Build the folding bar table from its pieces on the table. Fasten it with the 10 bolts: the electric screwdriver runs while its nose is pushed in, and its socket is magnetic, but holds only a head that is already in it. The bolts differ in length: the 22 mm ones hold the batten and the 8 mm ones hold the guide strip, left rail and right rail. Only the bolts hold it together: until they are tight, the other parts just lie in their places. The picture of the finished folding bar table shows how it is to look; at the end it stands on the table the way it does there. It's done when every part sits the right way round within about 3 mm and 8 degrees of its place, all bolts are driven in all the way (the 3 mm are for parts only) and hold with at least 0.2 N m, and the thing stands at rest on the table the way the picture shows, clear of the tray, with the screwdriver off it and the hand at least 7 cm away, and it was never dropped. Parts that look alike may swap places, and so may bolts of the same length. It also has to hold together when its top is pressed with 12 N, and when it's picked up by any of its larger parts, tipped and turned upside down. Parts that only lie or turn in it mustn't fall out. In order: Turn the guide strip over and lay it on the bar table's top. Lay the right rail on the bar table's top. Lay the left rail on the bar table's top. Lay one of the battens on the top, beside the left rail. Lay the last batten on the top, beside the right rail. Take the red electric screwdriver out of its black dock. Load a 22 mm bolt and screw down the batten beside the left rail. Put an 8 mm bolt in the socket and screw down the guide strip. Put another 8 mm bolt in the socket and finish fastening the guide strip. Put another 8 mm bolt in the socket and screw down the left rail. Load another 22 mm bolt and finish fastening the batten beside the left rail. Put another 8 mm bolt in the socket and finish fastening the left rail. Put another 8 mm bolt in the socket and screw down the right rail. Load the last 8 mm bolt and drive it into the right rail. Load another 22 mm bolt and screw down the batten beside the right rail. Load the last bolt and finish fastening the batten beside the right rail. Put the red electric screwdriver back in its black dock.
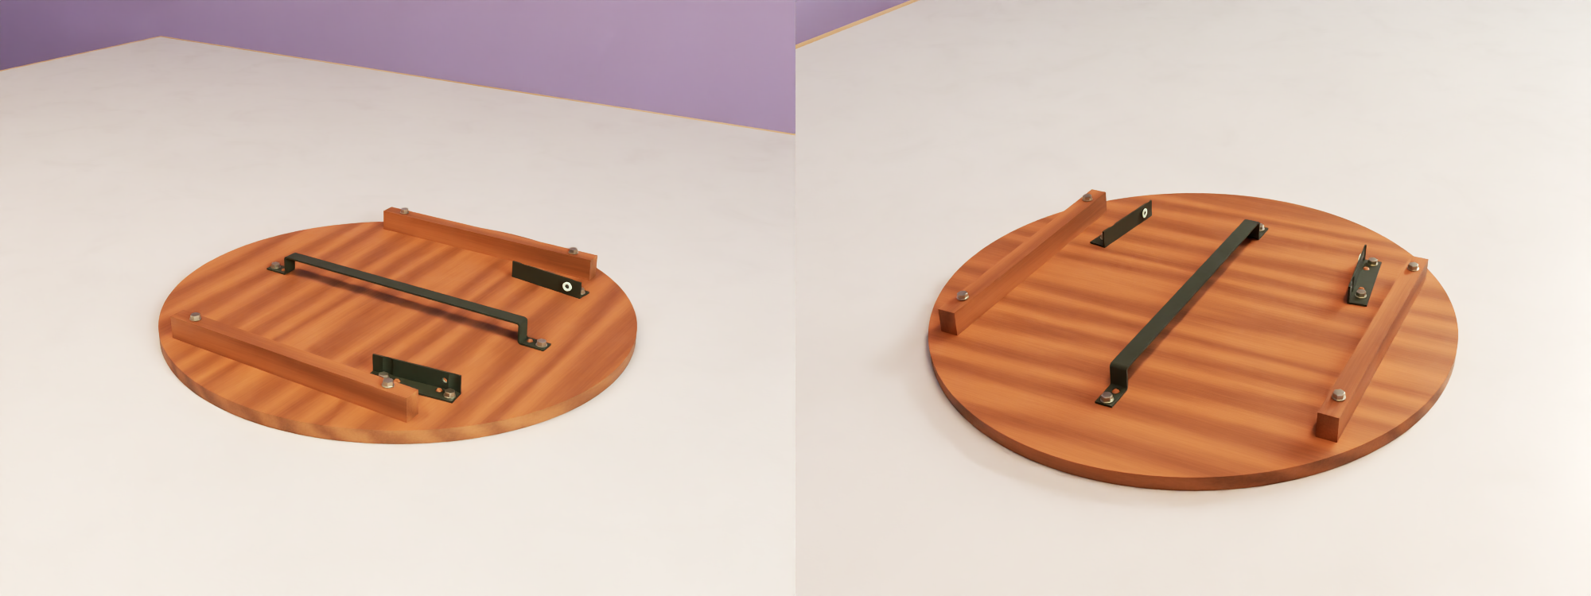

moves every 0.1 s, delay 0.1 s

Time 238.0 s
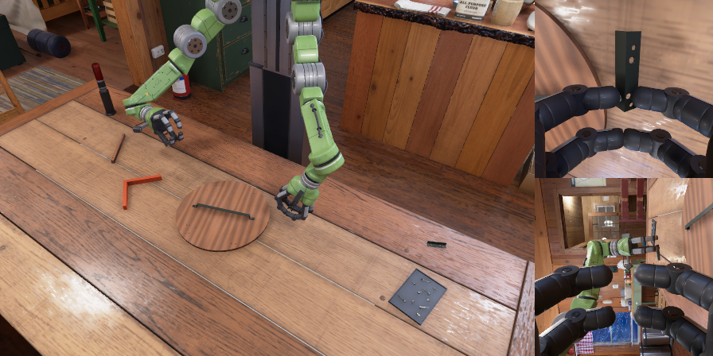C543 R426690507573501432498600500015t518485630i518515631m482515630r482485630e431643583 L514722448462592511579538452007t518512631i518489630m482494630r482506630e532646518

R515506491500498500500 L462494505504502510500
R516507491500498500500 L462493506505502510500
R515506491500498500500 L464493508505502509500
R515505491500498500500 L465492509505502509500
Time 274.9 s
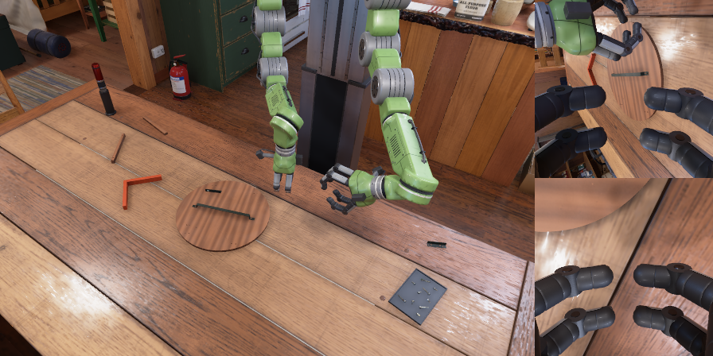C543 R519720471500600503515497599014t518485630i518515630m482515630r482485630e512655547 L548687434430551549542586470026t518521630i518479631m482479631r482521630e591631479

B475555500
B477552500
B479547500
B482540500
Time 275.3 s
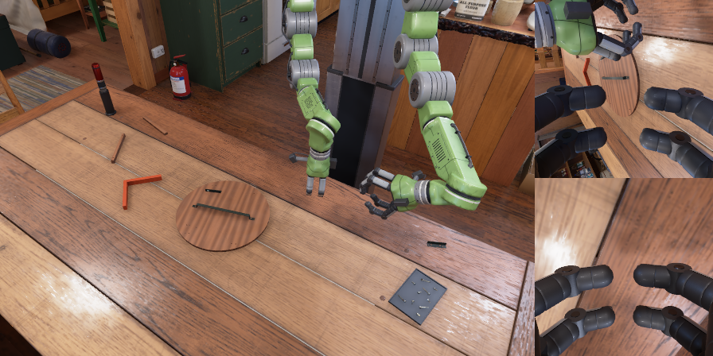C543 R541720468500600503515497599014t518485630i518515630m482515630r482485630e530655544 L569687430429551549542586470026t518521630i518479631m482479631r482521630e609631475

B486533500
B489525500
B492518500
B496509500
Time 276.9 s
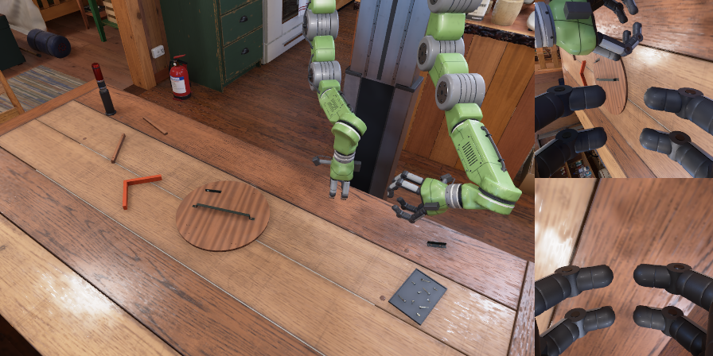C543 R555720465501600503515497599014t518485630i518515630m482515630r482485630e548655541 L584687427430551549542586470026t518521630i518479631m482479631r482521630e627631472

hold
hold
L501500501499501499500t500504501i500495500m500495500r500505500
L505502500497503498500t500510502i500490500m500490500r500510500
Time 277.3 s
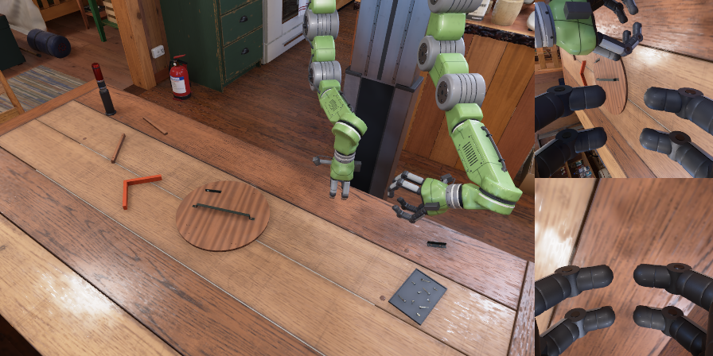C543 R556720465500600503515497599014t518485630i518515630m482515630r482485630e548655541 L584687427430551549542586470026t518521630i518479631m482479631r482521630e627631472

L511506499495506497500t500513505i500485506m500485506r500515506
L519511498492509494500t500513510i500483513m500483514r500516513
L526516496488514492500t500517514i500482514m500482515r500518515
L534522495485520489500t500518510i500483509m500483509r500517509
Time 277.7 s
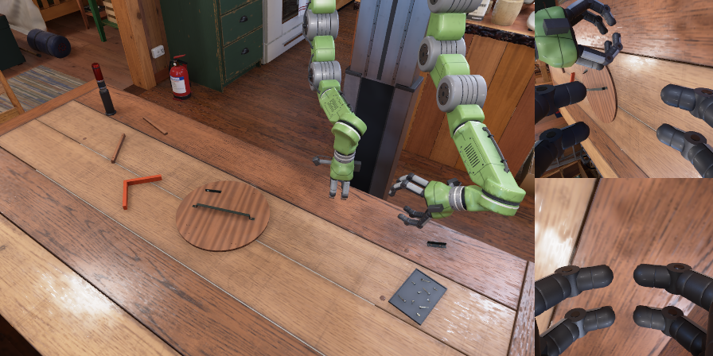C543 R556720465500600503515497599014t518485630i518515630m482515630r482485630e548655541 L592692426441562551543578455066t518540642i518458643m482458643r482542643e627632470

L539526494484524487500t500518505i500483504m500484503r500517504e498505491
L542528493484527486500t500517501i500483501m500483501r500517501e496505492
Re500499499 L544528493485530485500t500516500i500485500m500484500r500516500e495507494
L544528493487532485500
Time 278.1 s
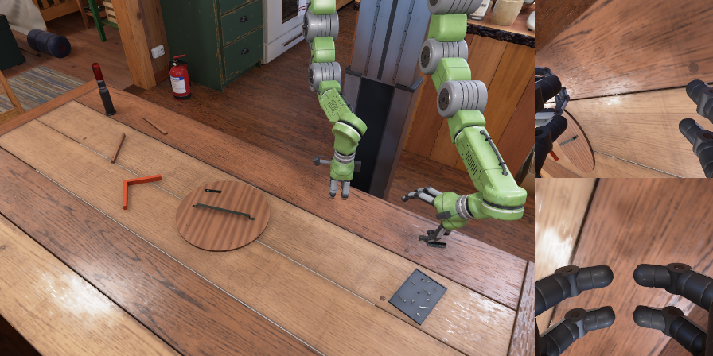C543 R556720465500600503515497599014t518485630i518515630m482515630r482485630e548656541 L610705422473581552533558426111t518563647i518437647m482437647r482563647e626635466

L543528492489533485500e493519500
Re500500499 L542529494492534485500
L539526494494532486500
L532521495496527488500
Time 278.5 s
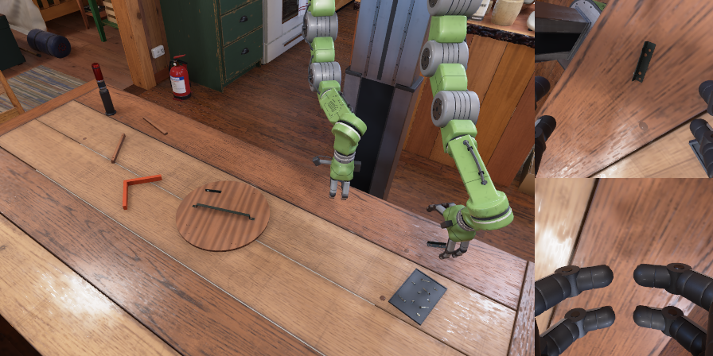C543 R556720465500600503515497599014t518485630i518515630m482515630r482485630e548656541 L626715419508588547508546412120t518568647i518433647m482432647r482568647e624641466

L524517498497521490500
L516511498498515493500
L510507500498509495500
Le498499500
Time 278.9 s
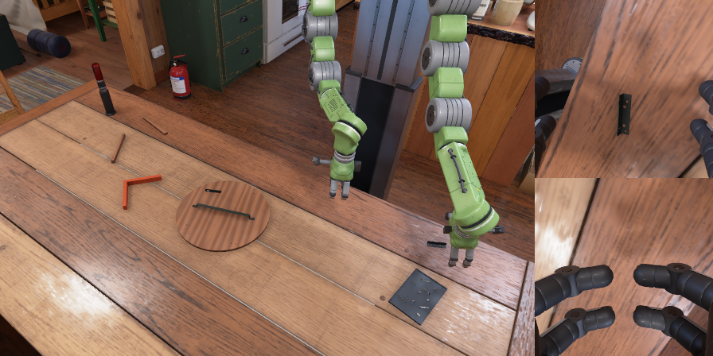C543 R556720465500600503515497599014t518485630i518515630m482515630r482485630e548656541 L636722417531587539488544411120t518568647i518433647m482432647r482568647e623648468

hold
L500499501
L500500502500501500500
hold
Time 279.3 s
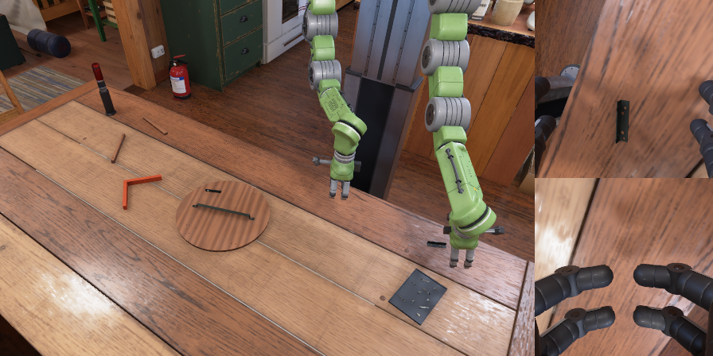C543 R556720465500600503515497599014t518485630i518515630m482515630r482485630e548655541 L636723418532587538488544411120t518568647i518433647m482432647r482568647e622647469

L499499501500500500500
hold
hold
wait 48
L499500503499500501500t500495500i500504500m500504500r500495500
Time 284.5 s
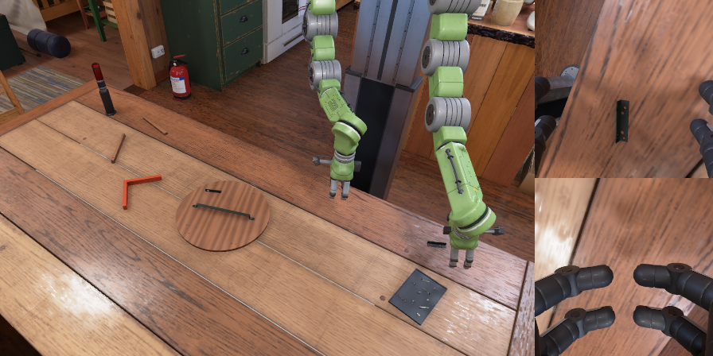C543 R556720465500600503515497599014t518485630i518515630m482515630r482485630e548655541 L636723418532587538488544411120t518568647i518433647m482432647r482568647e622647469

L497502505496499503500t500489500i500510500m500510500r500490500
L493505510491499506500t500488500i500512500m500512500r500488500
L487509516485498511500i500511500m500511500r500488500
L483513522481498514500t500495500i500512500m500511500r500488500
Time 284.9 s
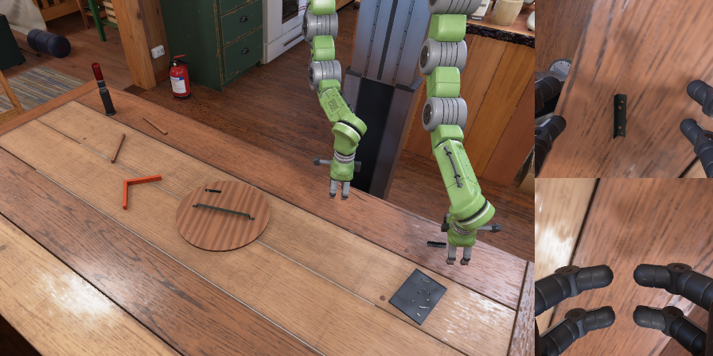C543 R556720464500600503515497599014t518485630i518515630m482515630r482485630e548655541 L633725420523593528486532406095t518556647i518445647m482444647r482555647e624653480

L482514524479497516500t500496500i500512500m500512500r500488499
L485513521481498515500t500495499i500512495m500511496r500488494
L489509515486499511500t500493500i500512490m500512491r500488489
L493506509491499507500t500492499i500513485m500513485r500487486
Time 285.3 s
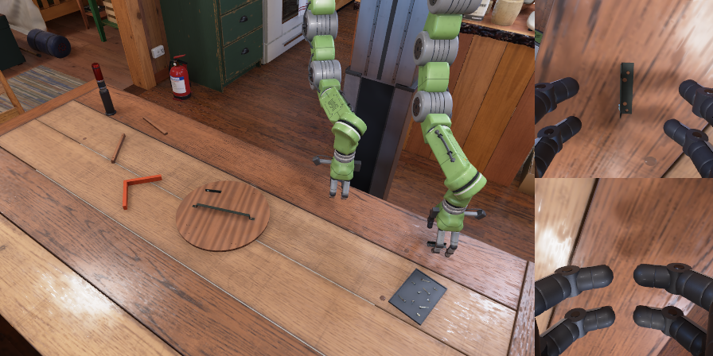C543 R556719465500600503515497599014t518485630i518515630m482515630r482485630e548655540 L626730428504600503485503401073t518550647i518461642m482459643r482539641e626661503

Lt500491496i500511489m500512488r500489490
Lt500491492i500510494m500510493r500489495
L499499501t500491488i500509498m500510497r500490498
Lt500489488i500511499m500511499r500489499
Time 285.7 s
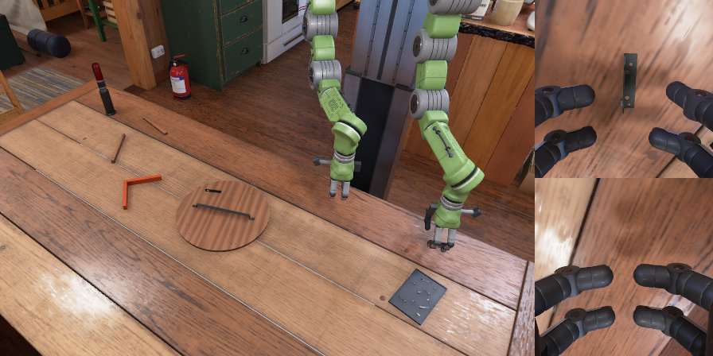C543 R556720464500600503515497599014t518485630i518515630m482515630r482485630e548655540 L625731428501600499486500401047t518537639i518474631m482473631r482525631e626662506

Lt500490492i500511500m500512500r500494500
Lt500491496i500505500m500505500r500495500
Lt500492499i500504500m500505500r500495500
Lt500491500m500502500r500496500
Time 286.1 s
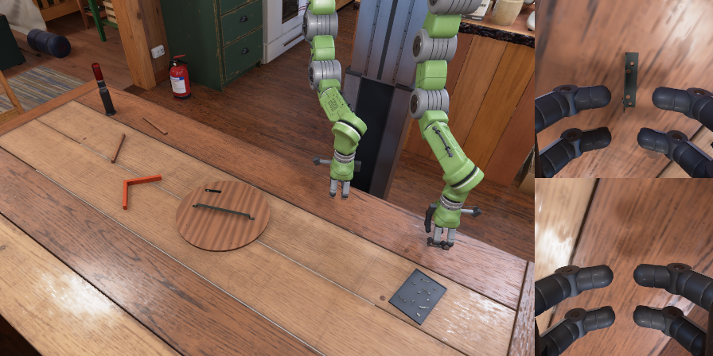C543 R556720465500600503515497599014t518485630i518515630m482515630r482485630e548655540 L625731428501600499486500401027t518526631i518483631m482483631r482518631e626662506

Lt500498500i500502499m500501499r500499499
Lt500497498i500508497m500507497r500493497
Lt500493496i500514493m500514493r500486493
Lt500487494i500519489m500519489r500481489
